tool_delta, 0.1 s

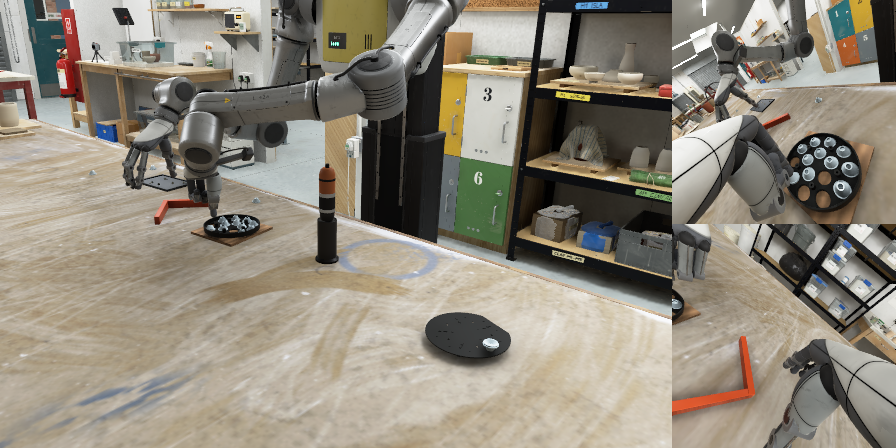R -460 385 1358, 0 100 0, -57 0 -82, 104, tips 9 -10 133, 25 112 135, 7 113 135, -11 113 131. L -271 400 1141, 3 99 14, 39 12 -91, 0, tips 22 -48 87, 19 -51 134, 7 -48 80, -11 -43 71. Base. Camera 457, 0 35 94, 100 -1 0

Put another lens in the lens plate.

R500500500500500500500t500500500i500500500r500500500 L498500500512499505500t500500500i500502500m500500500r500500500 B500500500
